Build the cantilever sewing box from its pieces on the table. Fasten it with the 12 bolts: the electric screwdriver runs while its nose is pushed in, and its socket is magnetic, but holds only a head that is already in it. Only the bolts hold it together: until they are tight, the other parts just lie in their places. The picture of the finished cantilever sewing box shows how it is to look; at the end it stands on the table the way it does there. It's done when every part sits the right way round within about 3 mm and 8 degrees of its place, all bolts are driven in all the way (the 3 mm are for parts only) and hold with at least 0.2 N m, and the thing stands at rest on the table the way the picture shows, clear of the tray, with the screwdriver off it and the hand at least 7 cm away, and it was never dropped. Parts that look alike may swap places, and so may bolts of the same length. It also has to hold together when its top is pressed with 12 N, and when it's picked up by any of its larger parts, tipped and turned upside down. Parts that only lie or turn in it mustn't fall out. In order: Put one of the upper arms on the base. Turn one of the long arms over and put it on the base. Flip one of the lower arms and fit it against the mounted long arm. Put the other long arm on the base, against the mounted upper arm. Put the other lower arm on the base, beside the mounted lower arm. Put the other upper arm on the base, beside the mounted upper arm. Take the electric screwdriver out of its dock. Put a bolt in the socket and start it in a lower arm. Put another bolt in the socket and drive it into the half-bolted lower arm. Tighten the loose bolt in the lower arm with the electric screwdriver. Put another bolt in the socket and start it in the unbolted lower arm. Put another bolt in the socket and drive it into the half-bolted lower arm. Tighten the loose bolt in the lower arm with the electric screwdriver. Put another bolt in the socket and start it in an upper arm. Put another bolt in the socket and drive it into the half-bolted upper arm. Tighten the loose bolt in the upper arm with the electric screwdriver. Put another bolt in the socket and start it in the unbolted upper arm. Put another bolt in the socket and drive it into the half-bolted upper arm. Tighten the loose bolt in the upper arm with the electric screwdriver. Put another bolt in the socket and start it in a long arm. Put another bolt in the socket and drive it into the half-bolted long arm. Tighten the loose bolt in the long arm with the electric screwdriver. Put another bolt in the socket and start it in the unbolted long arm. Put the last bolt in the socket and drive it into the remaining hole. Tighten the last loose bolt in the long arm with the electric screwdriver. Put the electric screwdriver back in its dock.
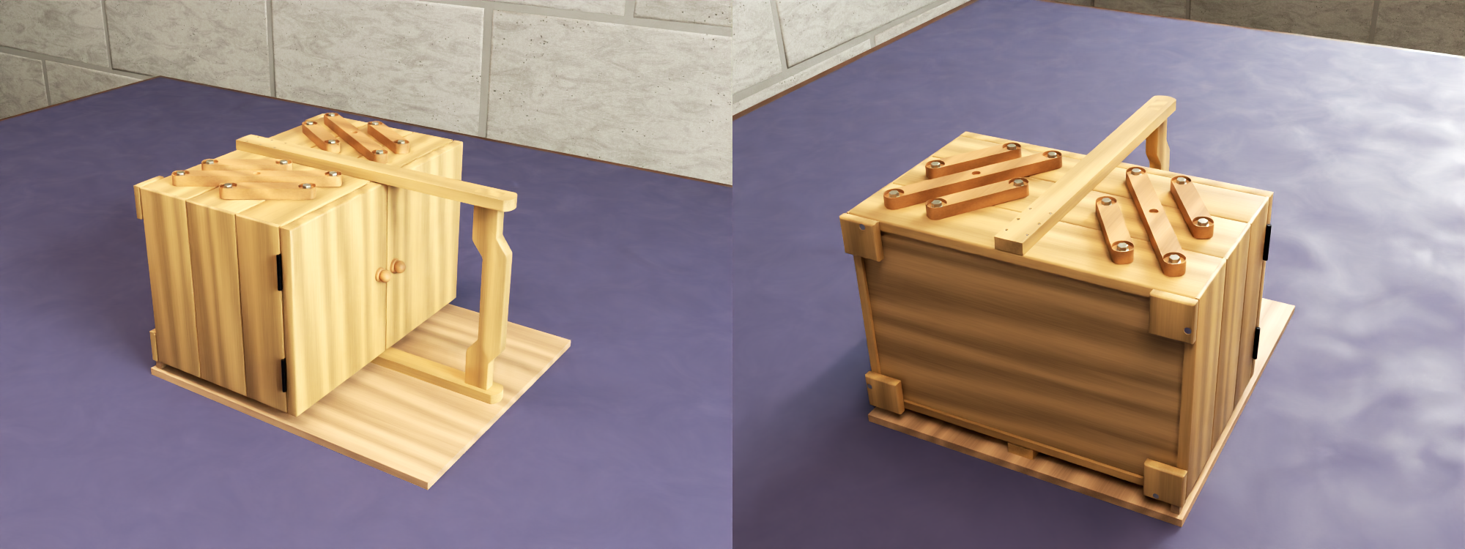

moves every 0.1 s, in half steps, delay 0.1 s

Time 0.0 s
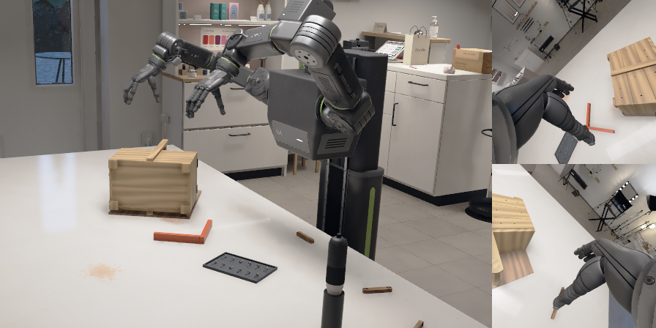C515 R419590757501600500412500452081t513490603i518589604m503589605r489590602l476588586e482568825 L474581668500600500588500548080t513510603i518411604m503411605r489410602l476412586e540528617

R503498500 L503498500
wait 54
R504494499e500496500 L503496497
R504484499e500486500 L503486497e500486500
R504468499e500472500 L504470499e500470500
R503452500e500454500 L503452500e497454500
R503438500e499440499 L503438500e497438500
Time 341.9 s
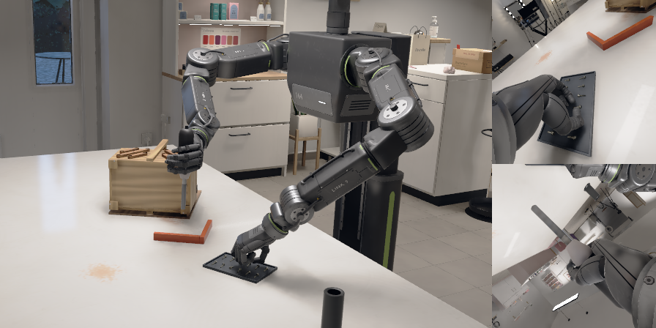C515 R458600600427510432568523431000t514542600i519546603m504533601r489540603l478539590e468556713 L506657597500597523600500502003t515472591i515449592m505464562r492466555l482467550e587567585

L500506503
Rt505513494 L500504503
Rm500501501
Rl501499500 L501502504
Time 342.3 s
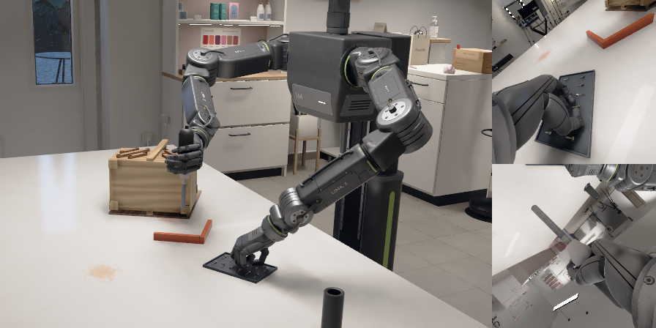C515 R458600600427510432568523431000t514542600i519546603m504533601r489540603l478539590e468556713 L506659597500597523600500502003t515472591i515449592m505464562r492466555l482467550e586568585

L503502503
hold
Rl501499499 L500502503
Rm500500499 L500502503t499500500
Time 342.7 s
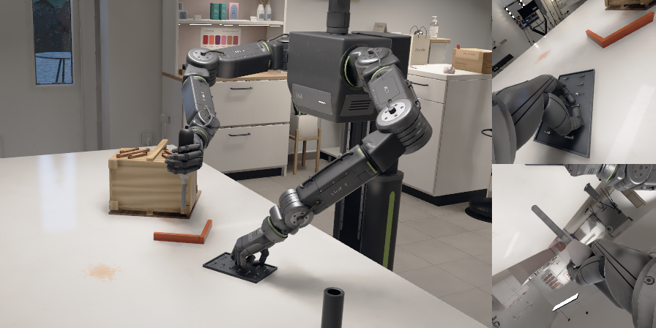C515 R458600600427510432568523431000t514542600i519546603m504533601r489540603l477539591e468556713 L506659597500597523600500502003t515472590i515449592m505464562r492466555l482467550e586568585

L501498504
Rl501498499
hold
hold
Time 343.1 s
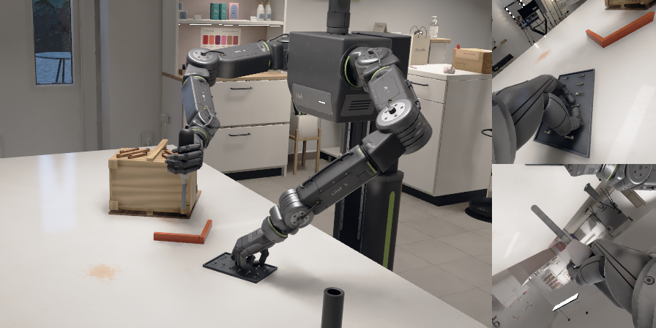C515 R458600600427510432568523431000t514542600i519546603m504533600r489540603l478538590e468556713 L506659597500597523600500502003t515472590i515449591m505464562r492466555l482467550e586568585

Rl501499500
Lt500501501
hold
L500500503
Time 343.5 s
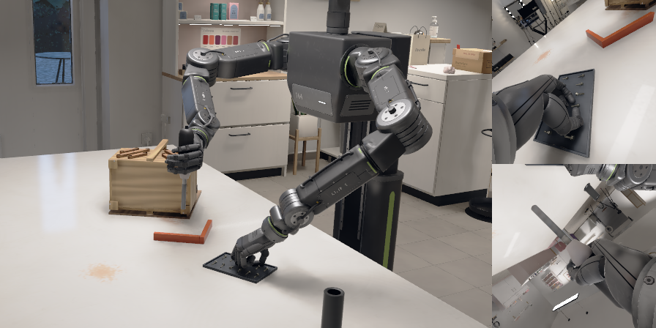C515 R458600600427510432568523431000t514542600i519546603m504533600r489540603l477539590e468556713 L506659597500597523600500502003t514472590i515449592m505464562r492466555l482467550e586568585

L500502503t500500501i500501500
Lt500499500
Lt500496498i500504498m500500498r500500498l500500499
Rl502499499 L501502504t500494497i501506497m500500497l500500498
Li501505498r500500497
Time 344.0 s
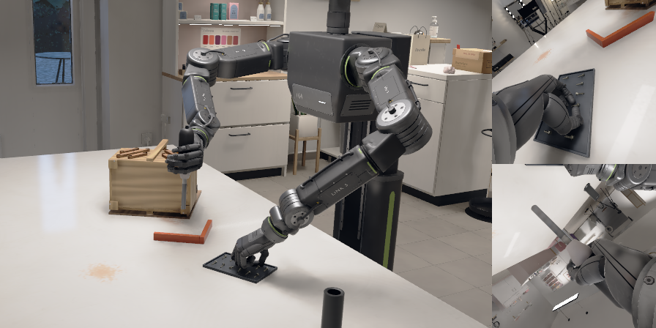C515 R458600600427510432568523431000t514542600i519546603m504533600r489540603l478539590e468556713 L506660597500597523600500502000t515469588i516452590m505464561r492466554l482467549e586569585

Lt500497499m500500497l501500498
Lr500500498l501500498
Lt500498500i500502500m500500497r500500498
Rl500499500 Li500503500r500500498l500500498
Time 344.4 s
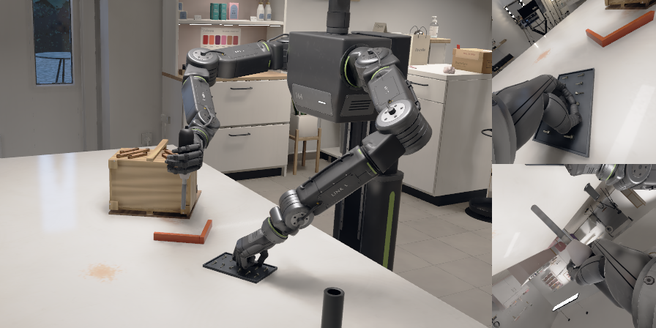C515 R458600600427510432568523431000t514542600i519546603m504533600r489540603l478539590e468556713 L506660597500597523600500502000t515466588i516454590m505463557r492466551l483467546e586569585

Rt506513494 Lt500497500m500500497r500500498l500500498
Li501503499r500500498
Lt501496499i501504499m500500498r500499498l500499498
Li501504498m500499498
hold
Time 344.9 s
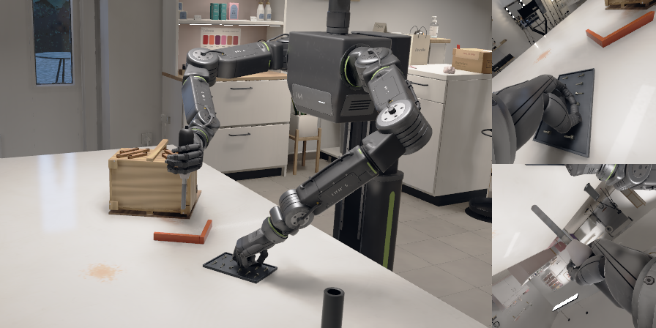C515 R458600600427510432568523431000t514542600i519546603m504533600r489540603l477539590e468556713 L506660597500597523600500502000t515466589i516455590m505463554r492466548l482466544e586569585

Lr500499499l500499499
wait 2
Rl502498499 L501496504r499499499l500499500
L501492504
L500486503
L500482503
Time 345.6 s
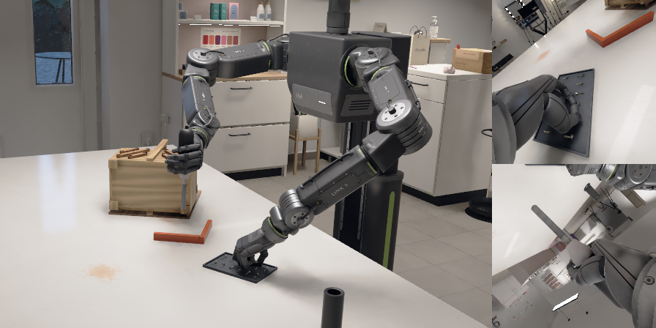C515 R458600600427510432568523431000t514542600i519546603m504533600r489540603l478538590e468556713 L506659597500597523600500502000t515466589i516455591m505462553r491464547l482465543e587568585

L501482501
L501482504
Rl501499500 L501484504
hold
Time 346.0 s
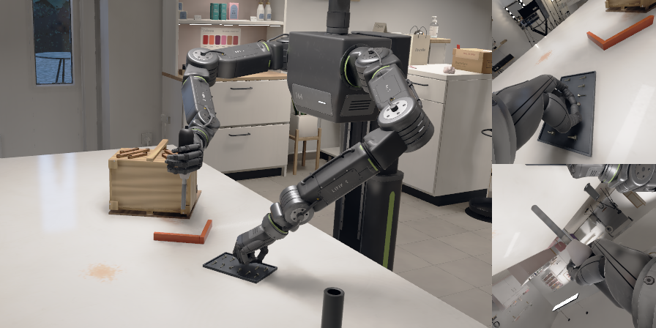C515 R458600600427510432568523431000t514542600i519546603m504533600r489540603l478538590e468556713 L506657597500597523600500502000t515466589i516455591m505462553r491464547l482465543e587567585

hold
hold
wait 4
Lt501496498
hold
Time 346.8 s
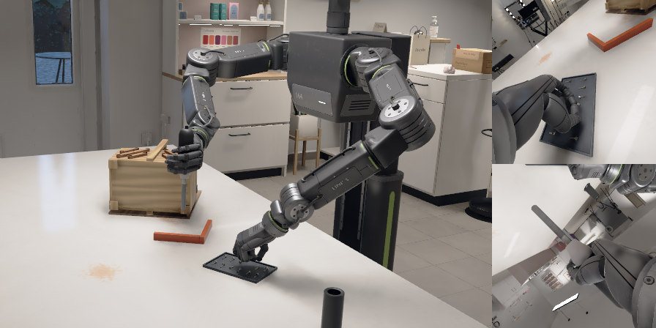C515 R458600600427510432568523431000t514542600i519546603m504533600r489540603l478539590e468556713 L506656597500597523600500502000t515466589i516455591m505462553r491464547l482465543e588566585

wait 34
Rt507513494
hold
hold
Rt506513494
hold
hold
hold
hold
hold
hold
hold
hold
hold
Rl502498499
hold
hold
hold
hold
hold
hold
hold
hold
hold
hold
hold
hold
hold
hold
hold
hold
Rl501499499
hold
hold
hold
hold
hold
Rt507514493
hold
hold
Rt507513494
Rl500499500
hold
hold
hold
hold
hold
hold
hold
hold
hold
hold
hold
Rl502499500
hold
hold
hold
hold
hold
hold
hold
hold
hold
hold
hold
hold
hold
hold
hold
hold
hold
hold
hold
hold
Rl501498499
hold
Lt502496498
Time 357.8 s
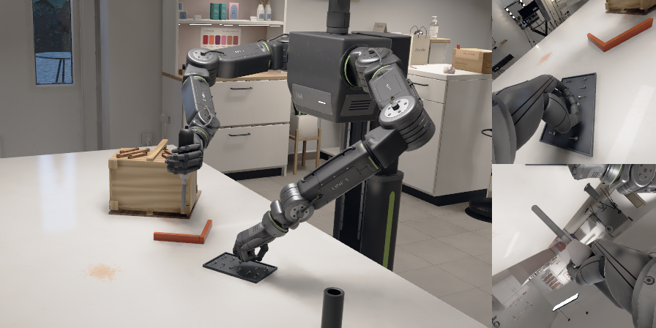C515 R458600600427510432568523431000t515542600i519546603m504533600r489540603l478538590e468556713 L506656597500597523600500502000t515466589i516455591m505462553r491464547l482465543e588566585

hold
hold
hold
hold
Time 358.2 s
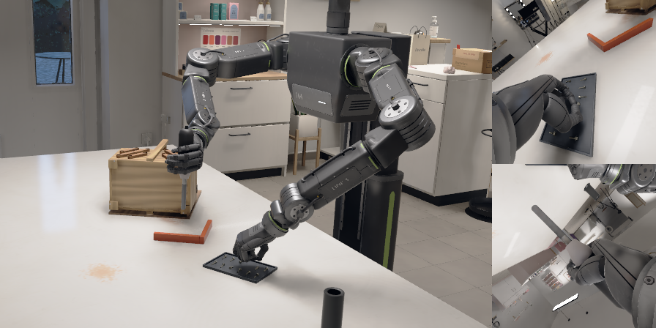C515 R458600600427510432568523431000t515542600i519546603m504533600r489540603l478538590e468556713 L506656597500597523600500502000t516466589i516455590m505462553r491464547l482465543e588566585

hold
Lt500495498
hold
hold
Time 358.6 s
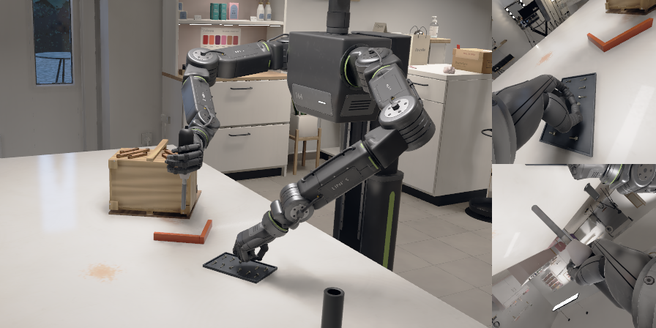C515 R458600600427510432568523431000t515542600i519546603m504533600r489540603l478538590e468556713 L506656597500597523600500502000t516466589i516455591m505462553r491464547l482465543e588566585

hold
hold
hold
hold
hold
hold
hold
hold
hold
hold
Rl502499499
hold
hold
hold
hold
hold
hold
hold
hold
Rl500499500
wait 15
Rl502499500
hold
hold
hold
Lt499496497
hold
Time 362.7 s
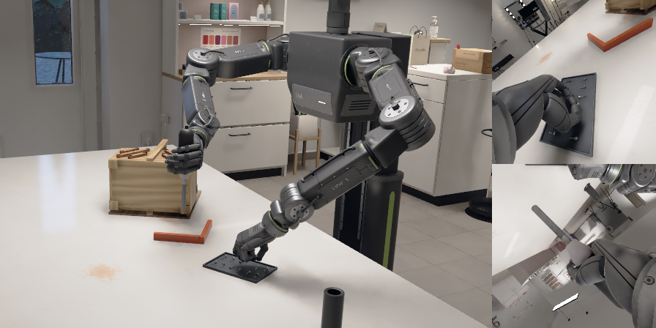C515 R458600600427510432568523431000t515542600i519546603m504533600r489540603l478539591e468556713 L506656597500597523600500502000t516466589i516455591m505462553r491464547l482465543e588566585

hold
Lt500496498
hold
hold
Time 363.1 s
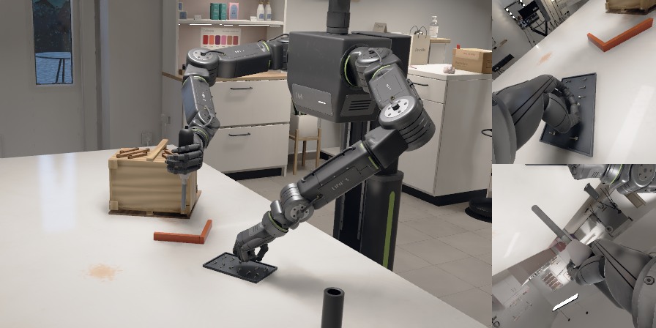C515 R458600600427510432568523431000t515542600i519546603m504533600r489540603l478539591e468556713 L506656597500597523600500502000t515466589i516455591m505462553r491464547l482465543e588566585

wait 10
Lt501496498
hold
hold
hold
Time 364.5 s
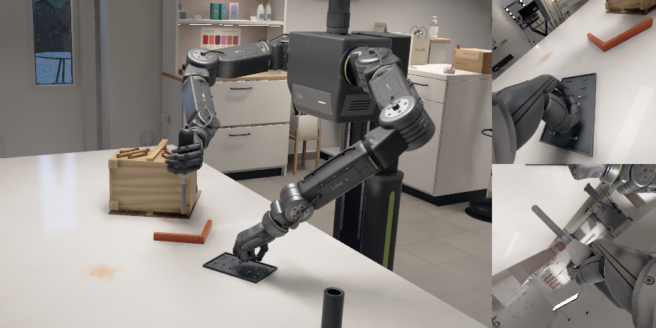C515 R458600600427510432568523431000t515542600i519546603m504533600r489540603l478539591e468556713 L506656597500597523600500502000t515466589i516455591m505462553r491464547l482465543e588566585

hold
Lt501495498
hold
hold
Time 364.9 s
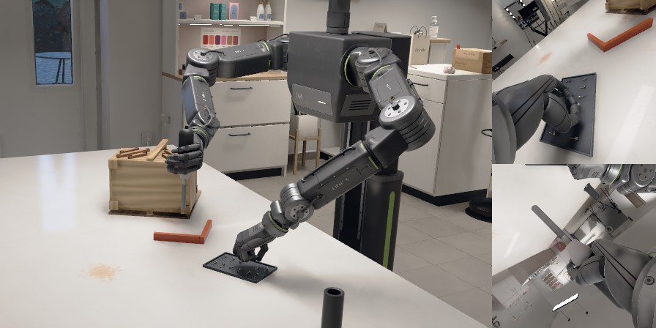C515 R458600600427510432568523431000t515542600i519546603m504533600r489540603l478539591e468556713 L506656597500597523600500502000t515466589i516455591m505462553r491464547l482465543e588566585

hold
Rt506513494
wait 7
L501498504499496501500
L501498504497490500500
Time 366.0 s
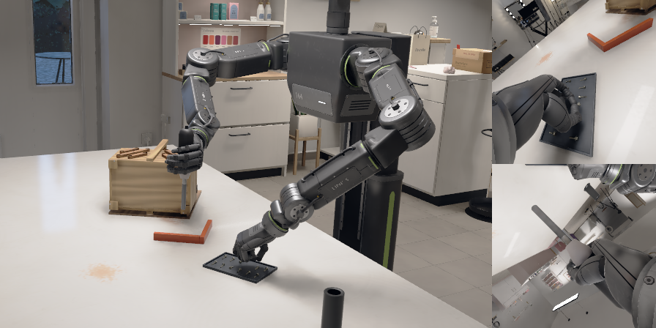C515 R458600600427510432568523431000t515542600i519546603m504533600r489540603l478539591e468556713 L506656597499597523600500503000t515465589i516455591m505462553r491464547l482465543e588566585

L501498504499482499500
L503496506500474500500
L503498506500468500500
L503498506500464500500
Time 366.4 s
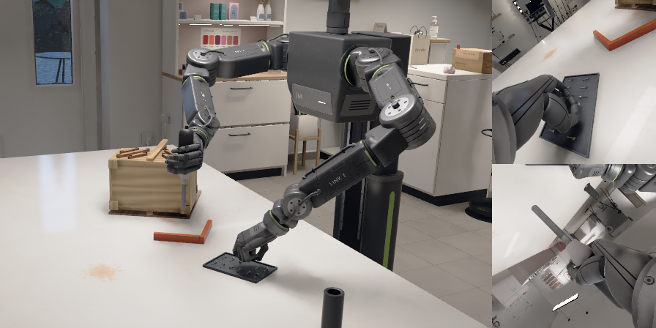C515 R458600600427510432568523431000t515542600i519546603m504533600r489540603l478539591e468556713 L506656597497597522599499515000t515465590i516455591m505462553r491464547l482465543e589567585

L501496501499464501500
L501496501499468501500t501495497i500505498
L500496500499476501500
L500498500499484501500
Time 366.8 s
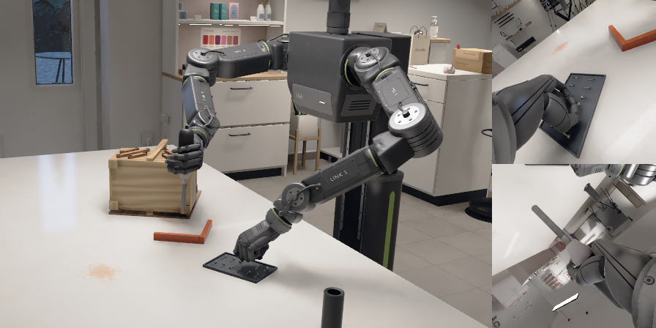C515 R458600600428510432568523431000t515542600i519546603m504533600r489540603l478539591e468556713 L506656597493598521595500532000t515466590i516455591m505462553r491464547l482465543e594571587

L501498501
hold
hold
hold
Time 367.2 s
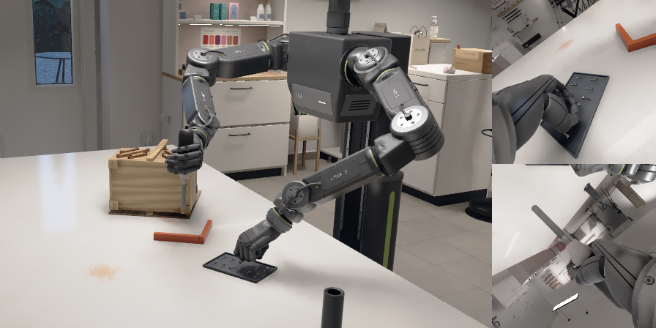C515 R458600600427510432568523431000t515542600i519546603m504533600r489540603l478539591e468556713 L506656597492598521593500536000t515466590i516455591m505463553r491464547l482465543e594572587

hold
hold
hold
hold
Li501504498
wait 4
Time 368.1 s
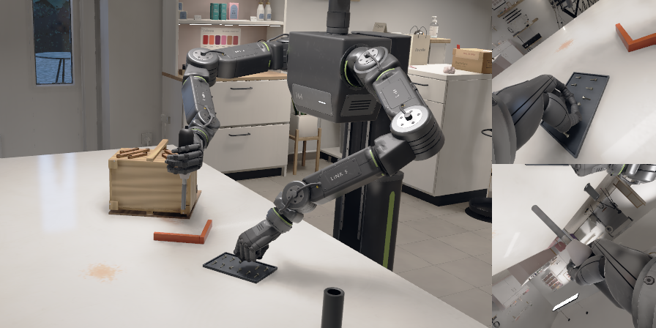C515 R458600600427510432568523431000t515542600i519546603m504533600r489540603l478539591e468556713 L506656597492598521593500536000t515466590i516455591m505463553r491464547l482465543e594572587

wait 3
Lt501494496i501505497
L500496506t502489493i502510494m500500501r500500501l500501501
L500492508t503484488i503515489
L497484514
